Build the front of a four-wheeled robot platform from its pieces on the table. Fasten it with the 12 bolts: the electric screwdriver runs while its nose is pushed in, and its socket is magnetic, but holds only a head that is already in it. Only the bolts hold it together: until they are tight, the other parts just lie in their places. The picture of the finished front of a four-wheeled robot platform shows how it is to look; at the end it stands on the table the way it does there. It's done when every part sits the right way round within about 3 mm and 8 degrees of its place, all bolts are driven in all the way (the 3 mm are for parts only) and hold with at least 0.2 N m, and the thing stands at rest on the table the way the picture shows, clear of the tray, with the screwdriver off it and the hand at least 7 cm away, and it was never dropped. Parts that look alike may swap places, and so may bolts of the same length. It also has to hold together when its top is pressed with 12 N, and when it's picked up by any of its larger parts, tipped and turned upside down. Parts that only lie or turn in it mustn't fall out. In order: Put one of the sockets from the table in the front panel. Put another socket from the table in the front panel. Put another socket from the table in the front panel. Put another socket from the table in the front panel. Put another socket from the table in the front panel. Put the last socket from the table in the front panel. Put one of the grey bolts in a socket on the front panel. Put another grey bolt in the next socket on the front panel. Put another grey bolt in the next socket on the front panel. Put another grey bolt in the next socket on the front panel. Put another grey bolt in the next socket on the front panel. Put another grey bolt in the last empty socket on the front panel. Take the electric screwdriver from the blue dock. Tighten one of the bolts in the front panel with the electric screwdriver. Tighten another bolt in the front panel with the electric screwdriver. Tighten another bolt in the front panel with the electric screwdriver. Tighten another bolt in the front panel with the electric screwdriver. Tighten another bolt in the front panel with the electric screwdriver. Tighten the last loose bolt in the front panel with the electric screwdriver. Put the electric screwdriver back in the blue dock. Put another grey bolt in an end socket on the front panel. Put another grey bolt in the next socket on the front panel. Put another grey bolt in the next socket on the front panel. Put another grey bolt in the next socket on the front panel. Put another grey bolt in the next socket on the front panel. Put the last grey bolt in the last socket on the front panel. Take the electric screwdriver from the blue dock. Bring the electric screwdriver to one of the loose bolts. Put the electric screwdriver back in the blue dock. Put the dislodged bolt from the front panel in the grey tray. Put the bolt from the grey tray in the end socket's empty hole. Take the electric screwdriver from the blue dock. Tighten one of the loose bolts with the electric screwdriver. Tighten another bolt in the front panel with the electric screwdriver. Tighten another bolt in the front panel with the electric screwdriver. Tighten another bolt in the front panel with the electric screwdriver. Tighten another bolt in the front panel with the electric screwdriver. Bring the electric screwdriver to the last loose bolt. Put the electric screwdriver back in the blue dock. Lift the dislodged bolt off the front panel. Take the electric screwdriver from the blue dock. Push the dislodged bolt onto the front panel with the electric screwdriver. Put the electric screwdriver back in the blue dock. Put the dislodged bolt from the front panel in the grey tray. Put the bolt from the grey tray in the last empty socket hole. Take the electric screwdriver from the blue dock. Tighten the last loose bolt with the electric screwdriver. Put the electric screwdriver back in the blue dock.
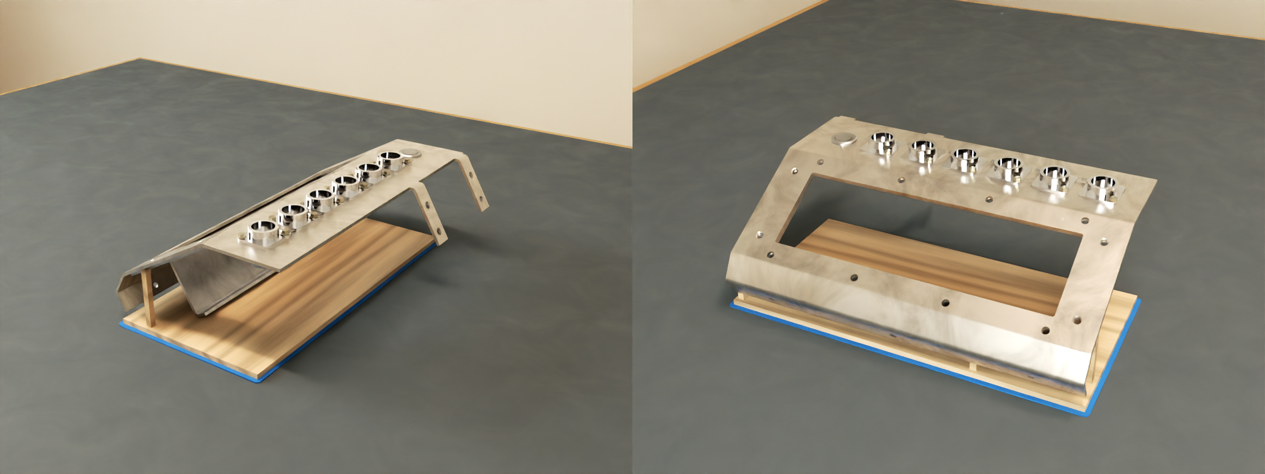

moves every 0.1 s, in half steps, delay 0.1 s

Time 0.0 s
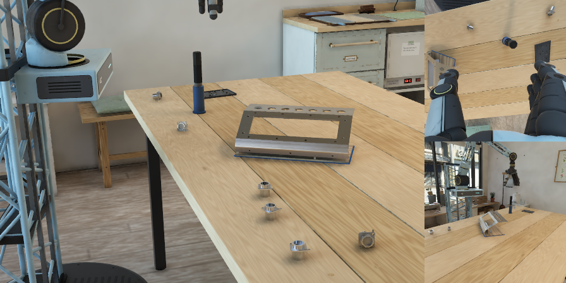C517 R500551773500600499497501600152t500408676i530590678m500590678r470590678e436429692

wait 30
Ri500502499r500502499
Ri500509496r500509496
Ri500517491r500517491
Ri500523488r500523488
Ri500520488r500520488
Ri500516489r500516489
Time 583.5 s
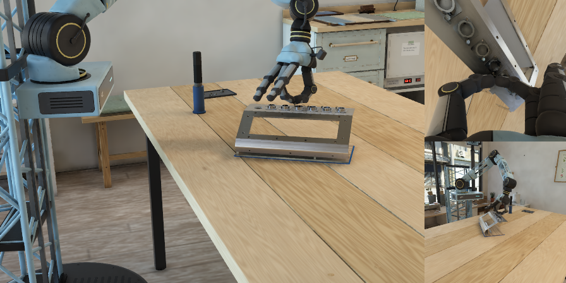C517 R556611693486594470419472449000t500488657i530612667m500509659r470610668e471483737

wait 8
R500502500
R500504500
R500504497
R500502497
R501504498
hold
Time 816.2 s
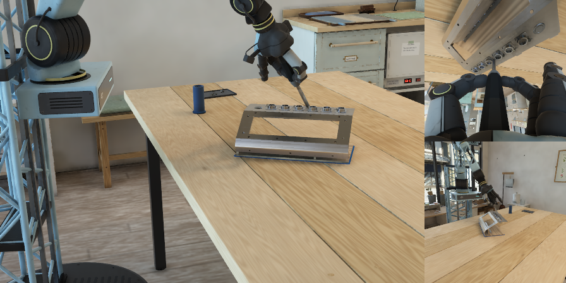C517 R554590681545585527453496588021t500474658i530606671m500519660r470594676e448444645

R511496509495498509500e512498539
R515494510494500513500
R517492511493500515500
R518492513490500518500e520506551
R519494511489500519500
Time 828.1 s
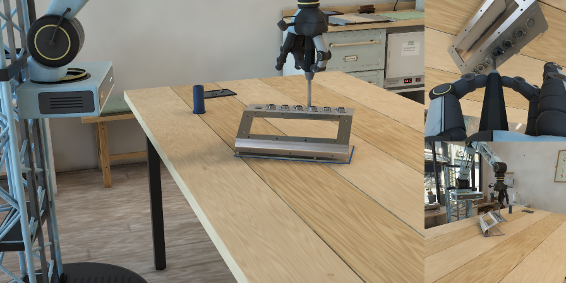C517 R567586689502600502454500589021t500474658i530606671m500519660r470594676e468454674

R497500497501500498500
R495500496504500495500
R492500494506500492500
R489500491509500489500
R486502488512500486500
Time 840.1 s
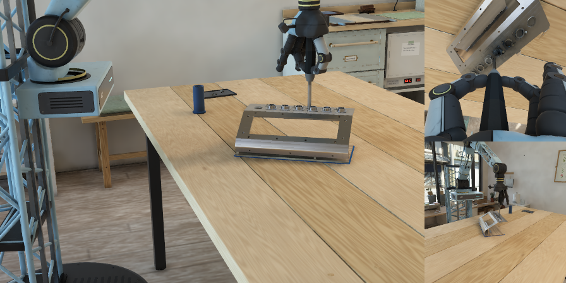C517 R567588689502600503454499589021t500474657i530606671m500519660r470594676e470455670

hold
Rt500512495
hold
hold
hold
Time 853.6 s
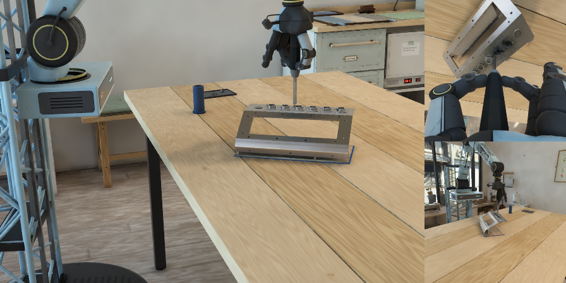C517 R557585691504600504454498589021t500474658i530606671m500519660r470594676e461449670

hold
R498502499
hold
R500502500
hold
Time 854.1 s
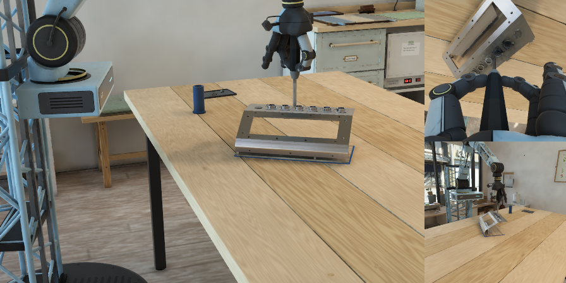C517 R557586691504600504454498589021t500474658i530606671m500519660r470594676e461449670

R500502500
hold
hold
hold
hold
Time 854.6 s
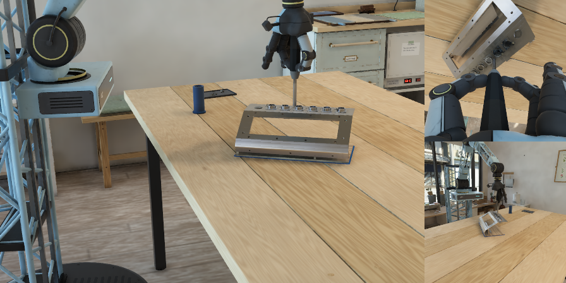C517 R557586691504600504454498589021t500474658i530606671m500519660r470594676e462449670

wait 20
Rt500512494
hold
hold
hold
hold
hold
hold
hold
hold
hold
R500502497501500498500
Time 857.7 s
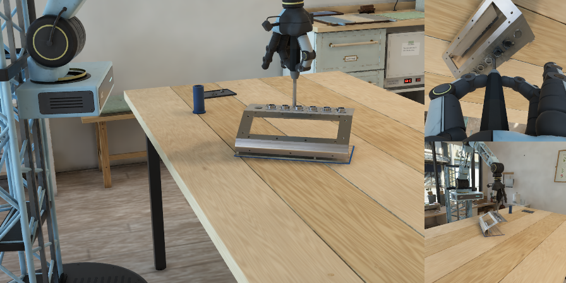C517 R557586691503600504454498589021t500474658i530606671m500519660r470594676e462449670

R497502495504500495500
R492502494506500492500
R489502491507500488500
R486504491509500486500
R485506490512500486500
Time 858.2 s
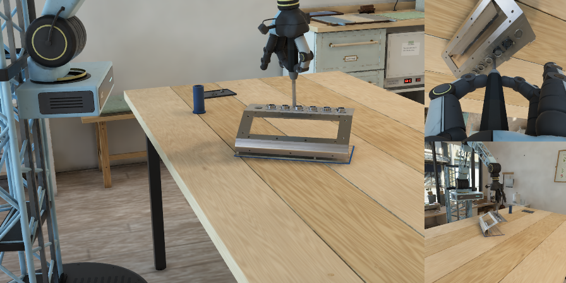C517 R555586690510599508454497589021t500474658i530606671m500519660r470594676e458447667

R485506487513500485500
R485506487511500483500
R486504488510500485500
R488504493509498489500
R491506492508498491500
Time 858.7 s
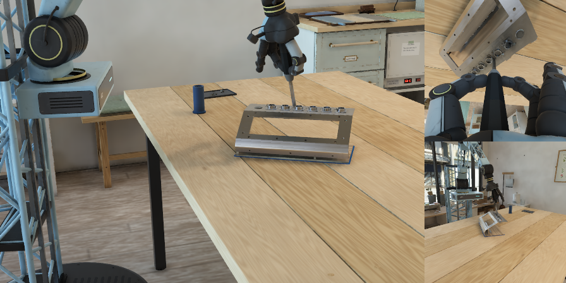C517 R551587687523596518453494588021t500474658i530606671m500519660r470594676e451443661

R492506494508500491500
R493504496508500491500
R493504496508500491500
R492504494505500491500
R492506494505500491500
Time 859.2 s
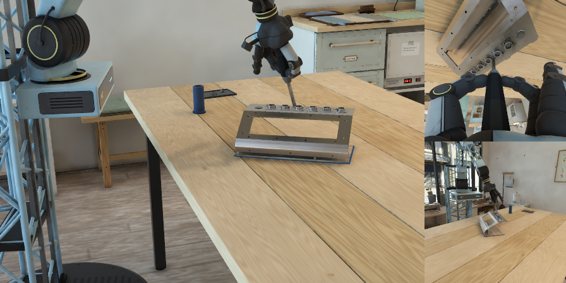C517 R549588686531592524453493588021t500474658i530606671m500519660r470594676e447442654

R492506494508500491500
R492506494508500491500
R494506495506500492500
R493506496506500492500
R494506495508500491500
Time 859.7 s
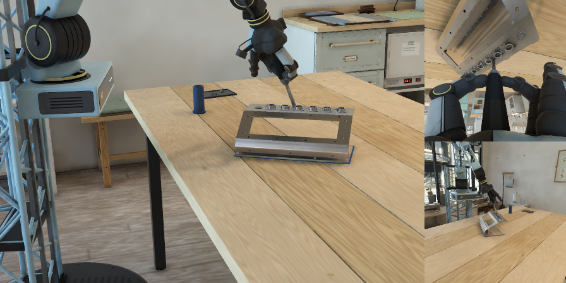C517 R547589685538588529452492587021t500474657i530606671m500519660r470594676e445443646

R494508495508498491500
R494506495508498491500
R495504496505500494500
hold
R505500504499500502500
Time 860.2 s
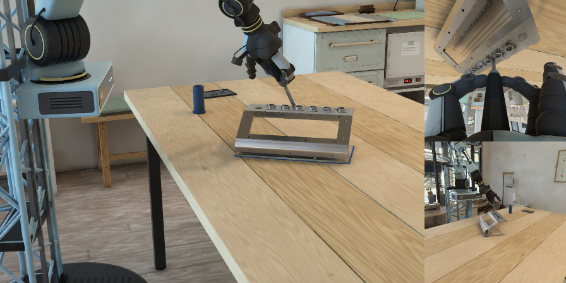C517 R546590683544584534451490587021t500474658i530606671m500519660r470594676e443445632

R508498506498500506500
R511496509495500509500
R511496509493500512500
R512494510490500512500
R514492512490500512500
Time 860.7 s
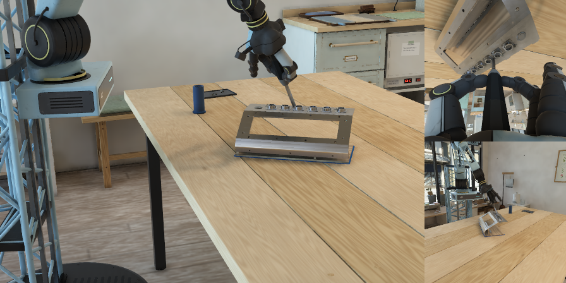C517 R547589685538588530452491587021t500474657i530606671m500519660r470594676e445443642

R515492513490500515500e517500551
R518492513489500517500
R520492514486500517500
R521494515485500518500
R520494514485500518500
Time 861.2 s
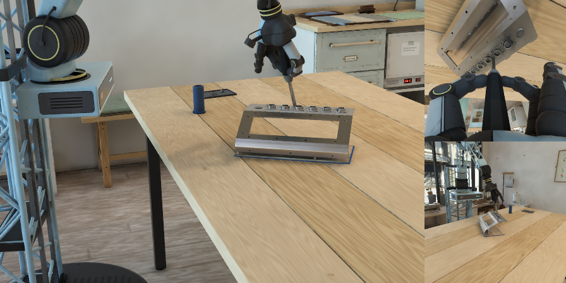C517 R551587688525595520453493588021t500475657i530606671m500519660r470594676e449443656

R519496511486500517500
R517496511486500517500
R517498511487502515500
R517498511488502514500
R514498509491500511500
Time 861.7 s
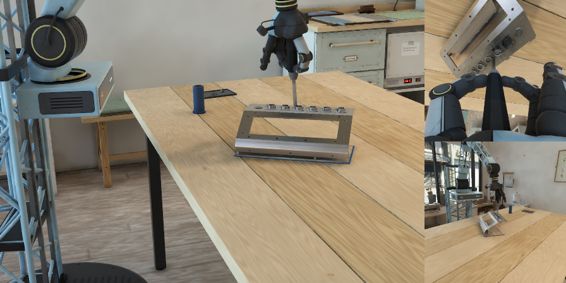C517 R556586691510599509454497589021t500475657i530606671m500519660r470594676e457447665

R510498506492500509500
R506500502
R502502501
hold
R500502500
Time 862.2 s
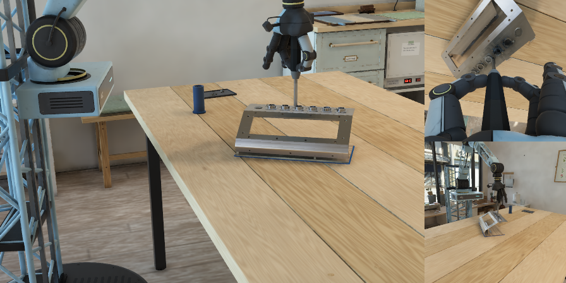C517 R557586692504600505454498589021t500475657i530606671m500519660r470594676e462449669

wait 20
Rt500512495
hold
hold
hold
hold
hold
hold
hold
hold
hold
hold
hold
R498502499503500500500
R497502497505500497500
R490502497505500488500
R485502493509500486500
R487502484515500489500
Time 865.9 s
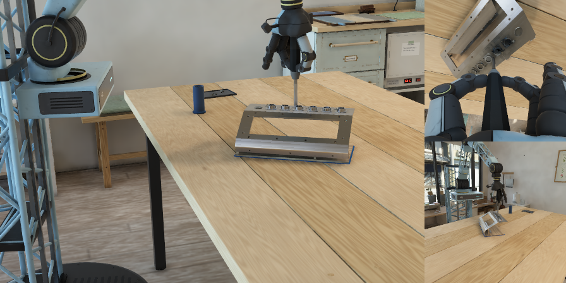C517 R556586691508599507454498589021t500475657i530606671m500519660r470594676e460448667

R498504480517500496500m500479488
R508502484513498506500
R516502493510498513500
R518502497506500518500
R517500501500500518500
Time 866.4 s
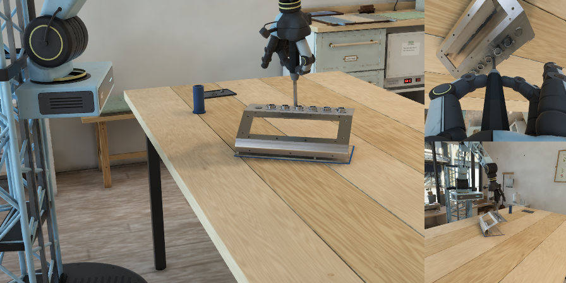C517 R557586688508598518453488588021t500475658i530606671m500519660r470594676e460448659

R518502507494498516500
R514500512490498515500
R511500515487500513500
R507500516485500508500
R503500518482498503500
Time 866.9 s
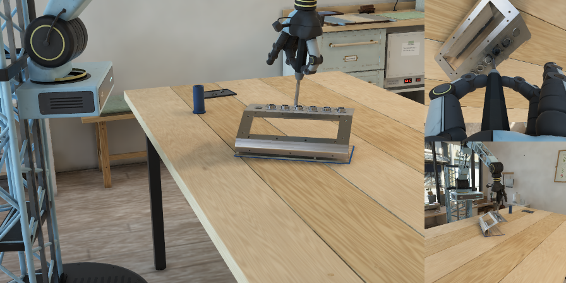C517 R560586690493599513455486588021t500474658i530606671m500519660r470594676e469454663

R497502519480498499500
R493502518481498495500
R490502515485500490500
R485500511487500487500
R484500507492498485500
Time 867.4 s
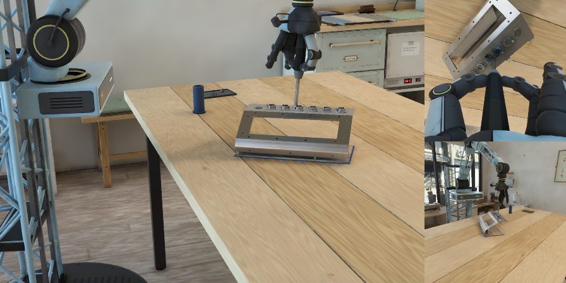C517 R560586694496600497454501589021t500474658i530606671m500519660r470594676e468454672

R483500504497498482500
R483500499501498483500
R482500493506498484500
R485502490510500485500
R487502487513500487500
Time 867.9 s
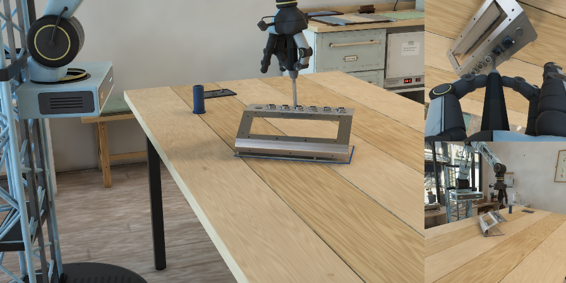C517 R556586694511599495454509588021t500474658i530606671m500519660r470594676e459447674

R493502484516498493500
R497502482518498497500
R501500480517498501500
R505500481516500506500
R513500487512500510500
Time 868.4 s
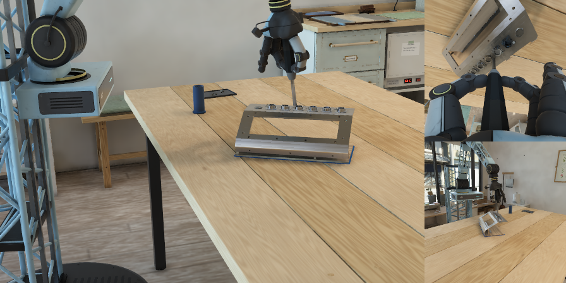C517 R554586691516598509454500589021t500474658i530606671m500519660r470594676e454445665

R518500497504500517500
R516500508494498516500
R511500517488500511500
R504500517488500505500
hold
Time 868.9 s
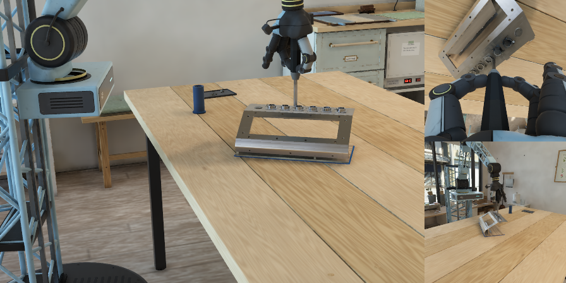C517 R557586691505599510454494589021t500474658i530606671m500519660r470594676e461449664

R500500503497500500500
hold
hold
hold
hold
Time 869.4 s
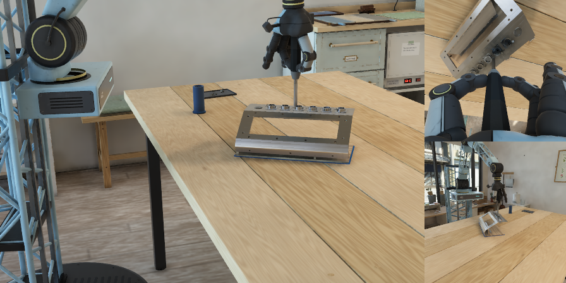C517 R557586692504600506454497589021t500474658i530606671m500519660r470594676e462449666

hold
hold
hold
hold
hold
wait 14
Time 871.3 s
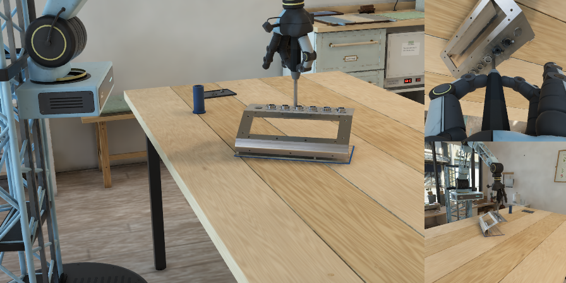C517 R557586692504600506454497589021t500474658i530606671m500519660r470594676e462449666

hold
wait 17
R503500500
hold
hold
hold
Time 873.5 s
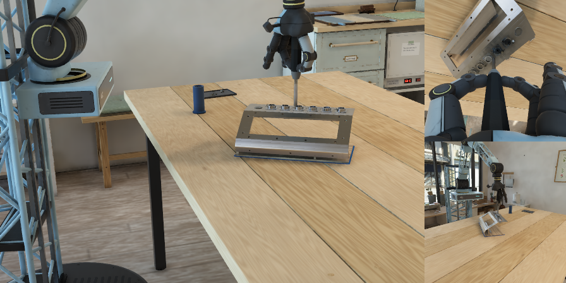C517 R558586692504600506454497589021t500474658i530606671m500519660r470594676e462450666

hold
hold
hold
hold
hold
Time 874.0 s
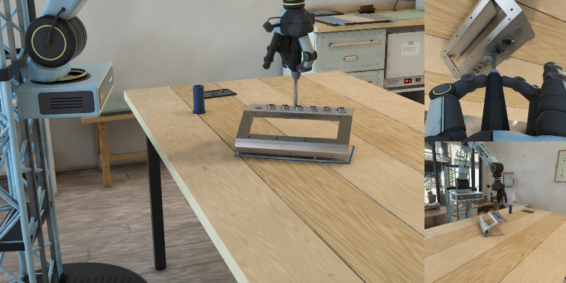C517 R558586692504600506454497589021t500474658i530606671m500519660r470594676e462450666

hold
hold
hold
R499500502
hold
hold
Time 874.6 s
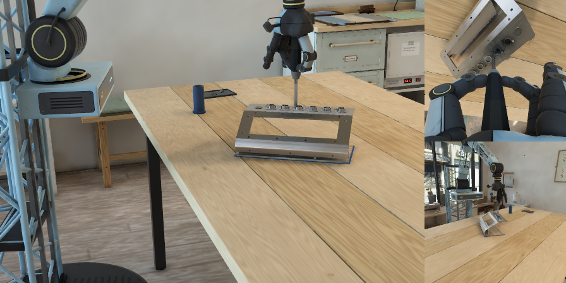C517 R557586692504600506454497589021t500474658i530606671m500519660r470594676e462450666

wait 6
R500504500
R498506499
R498508499
R500508500
hold
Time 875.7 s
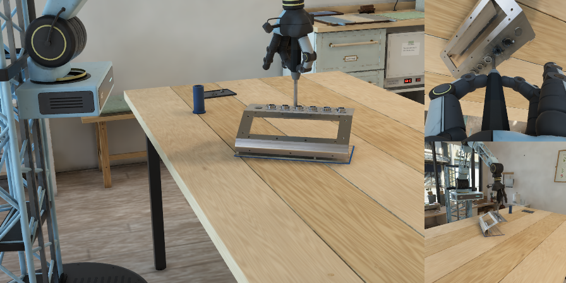C517 R557587692505600506454497589021t500474657i530606671m500519660r470594676e462450666

R500506500m500480489
hold
hold
hold
R497506500
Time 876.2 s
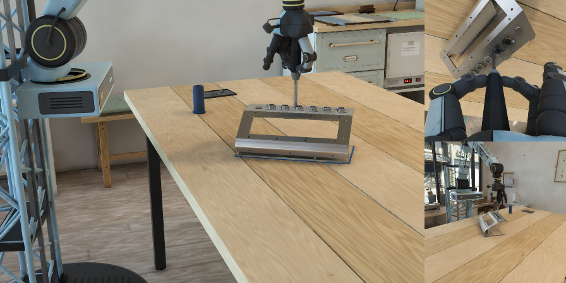C517 R557587692505600506454497589021t500474657i530606671m500519660r470594676e463450666

R497508500
hold
hold
hold
hold
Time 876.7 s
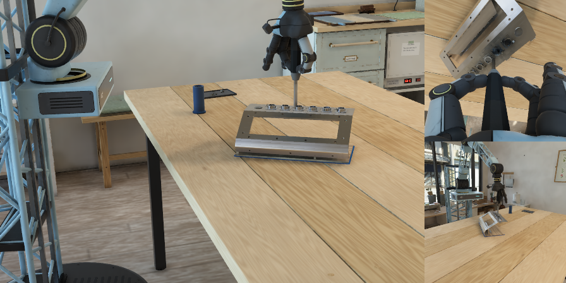C517 R557587692505600506454497589021t500474657i530606671m500519660r470594676e463450666

hold
R500506500
hold
hold
R500506500
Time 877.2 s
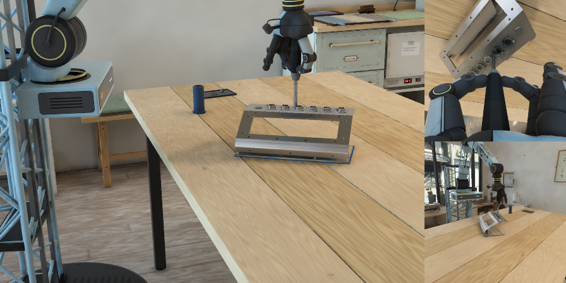C517 R557587692505600506454497589021t500474657i530606671m500519660r470594676e463450666

hold
R500508500
hold
hold
hold
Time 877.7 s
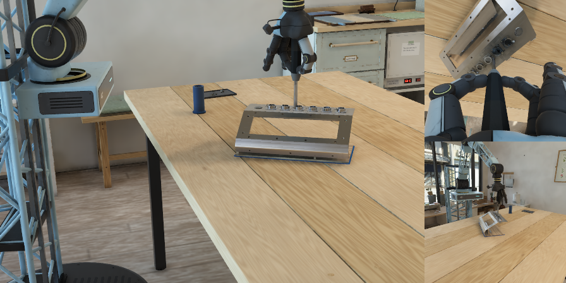C517 R557588692505600506454497589021t500474657i530606671m500519660r470594676e463450666

hold
hold
R500506500
hold
hold
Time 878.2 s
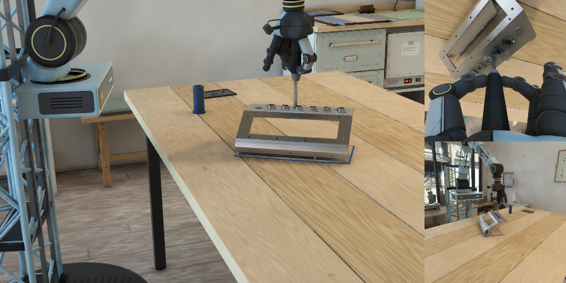C517 R557588692505600506454497589021t500474657i530606671m500519660r470594676e463450666

R500506500
hold
R500506500
hold
R498506499
